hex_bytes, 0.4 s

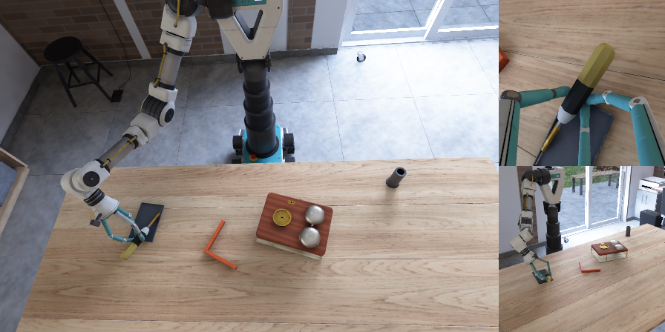R -497 1012 296, 41 81 -41, -83 52 19, 17, tips 0 -26 198, 4 9 195, -5 8 195. Base. Camera 1808, -8 86 50, 100 9 0

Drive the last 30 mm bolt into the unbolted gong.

7F27FF7E767280080CE70800800800800800800800800800800800800
